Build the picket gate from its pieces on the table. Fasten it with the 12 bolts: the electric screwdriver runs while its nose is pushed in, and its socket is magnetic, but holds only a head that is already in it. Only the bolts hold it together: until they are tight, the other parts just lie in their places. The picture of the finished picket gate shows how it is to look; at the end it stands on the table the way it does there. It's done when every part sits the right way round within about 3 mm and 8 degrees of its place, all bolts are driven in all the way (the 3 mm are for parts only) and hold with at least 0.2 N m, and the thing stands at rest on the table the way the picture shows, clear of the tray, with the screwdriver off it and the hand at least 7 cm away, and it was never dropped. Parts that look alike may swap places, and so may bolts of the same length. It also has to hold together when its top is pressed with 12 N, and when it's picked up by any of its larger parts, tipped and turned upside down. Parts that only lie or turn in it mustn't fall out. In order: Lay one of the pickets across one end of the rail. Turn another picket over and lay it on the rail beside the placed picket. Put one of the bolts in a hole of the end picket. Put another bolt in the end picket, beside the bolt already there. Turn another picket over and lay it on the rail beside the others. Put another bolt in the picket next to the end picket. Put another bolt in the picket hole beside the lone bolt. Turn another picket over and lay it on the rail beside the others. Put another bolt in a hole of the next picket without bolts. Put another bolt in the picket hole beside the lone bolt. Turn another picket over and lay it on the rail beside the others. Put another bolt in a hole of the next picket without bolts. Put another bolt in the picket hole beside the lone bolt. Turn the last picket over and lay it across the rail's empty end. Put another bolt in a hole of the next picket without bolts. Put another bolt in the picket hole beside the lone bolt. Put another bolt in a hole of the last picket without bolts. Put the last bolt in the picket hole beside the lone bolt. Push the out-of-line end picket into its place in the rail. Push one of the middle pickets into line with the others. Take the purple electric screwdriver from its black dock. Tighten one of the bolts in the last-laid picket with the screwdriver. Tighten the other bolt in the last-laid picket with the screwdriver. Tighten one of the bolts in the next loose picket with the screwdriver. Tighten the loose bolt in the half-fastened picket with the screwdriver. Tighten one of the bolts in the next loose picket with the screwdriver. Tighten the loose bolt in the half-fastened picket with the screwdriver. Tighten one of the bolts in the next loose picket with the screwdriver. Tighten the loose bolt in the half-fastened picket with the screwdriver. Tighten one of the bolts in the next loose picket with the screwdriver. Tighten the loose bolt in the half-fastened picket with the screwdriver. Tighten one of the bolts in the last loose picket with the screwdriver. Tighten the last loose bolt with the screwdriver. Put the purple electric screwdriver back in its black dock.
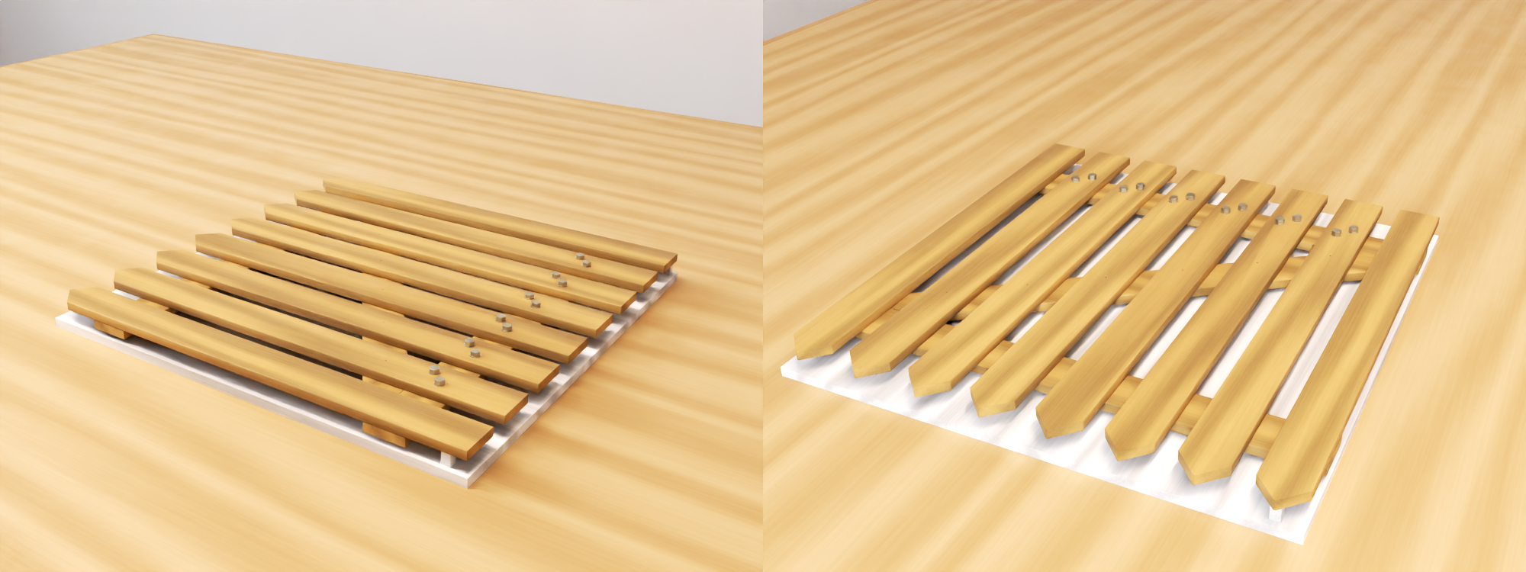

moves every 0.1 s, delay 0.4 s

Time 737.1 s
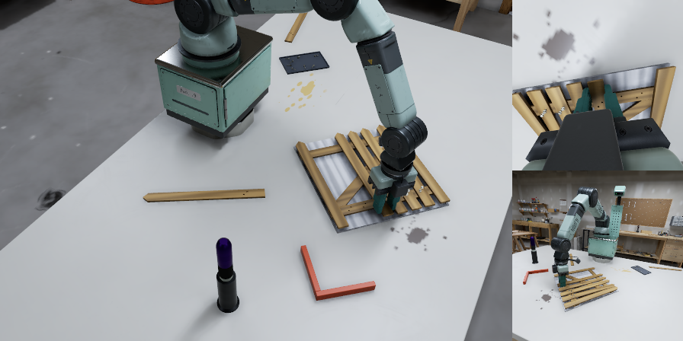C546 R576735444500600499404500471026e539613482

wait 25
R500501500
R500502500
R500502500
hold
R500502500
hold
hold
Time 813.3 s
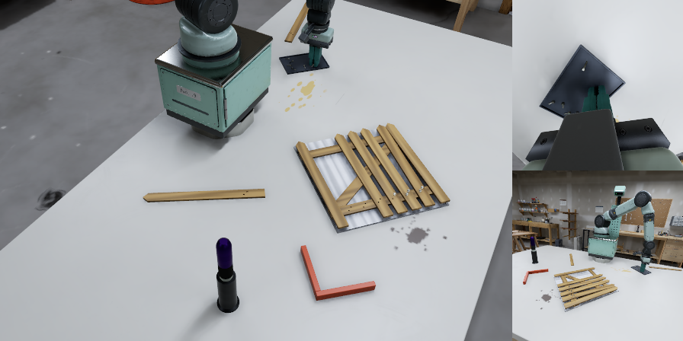C546 R547736604500600501591500458006e532600580

R517488463500523500500
R521488458500526500500
R522490453500528501500
R521492453500529501500
R520495453500528500500
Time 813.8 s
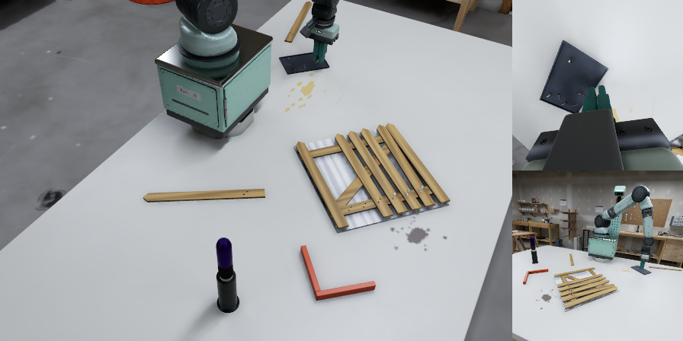C546 R550729596500600501582500443006e532594573

R522497453500529500500
R522499455500529500500
R522499456500528500500
R521499454500528500500
R520499454500528500500
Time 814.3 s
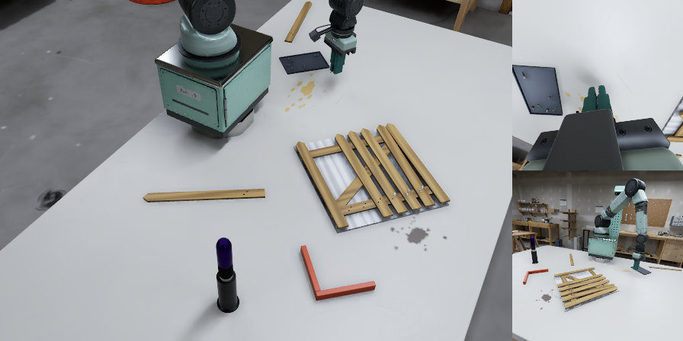C546 R561724572500600501545501410006e537589556

R520500454500528500500
R521500453499528500500
R522500453499528500500
R522501454500528500500
R523502453500529500500
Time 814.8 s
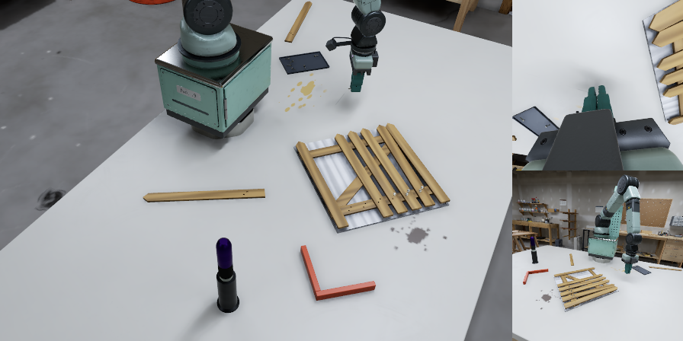C546 R574724546500600501488501401006e542591538

R524503455500528500500
R523503454500528500500
R521503455499528500500
R519505460499526500500
R517507464500522500500
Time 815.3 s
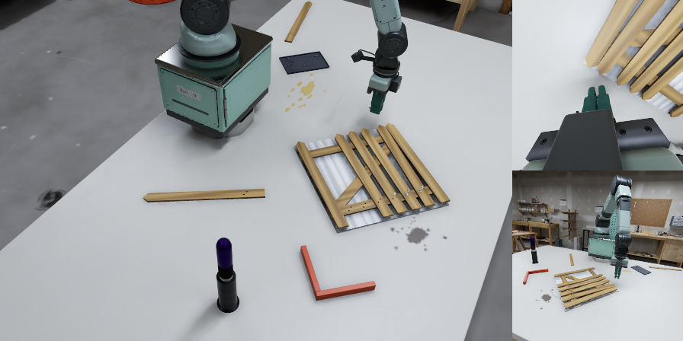C546 R586724521500600501440501420006e546596526

R512510474500516500500
R508511483500511500500
R504510492
R502508496
hold
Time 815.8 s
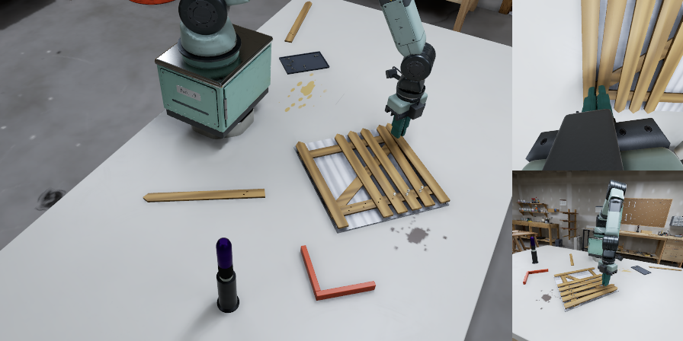C546 R595727501500600501412500452006e549603519

hold
hold
hold
R500500501500501500500
hold
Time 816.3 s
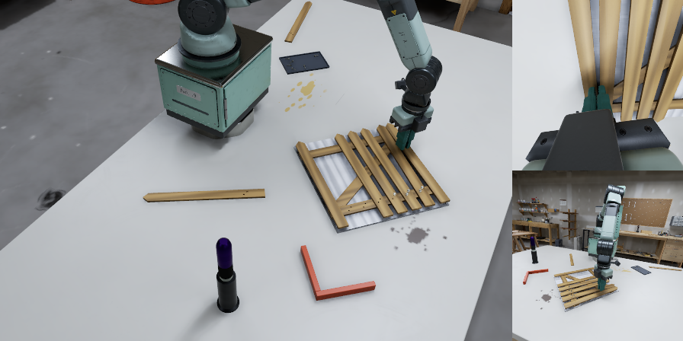C546 R597731496500600501408500461006e551608517

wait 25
R500499499
R500497499
R500493500
R499490501
R499489502500500501500
R497489504
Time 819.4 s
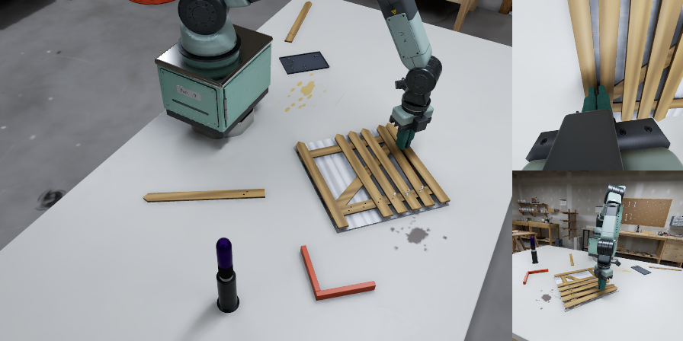C546 R597731497500600501408500461006e551608517

R494490508501502503500
R490494513502503504500
R486499518503504506500
R483503521503504507500
R483508521503504507500
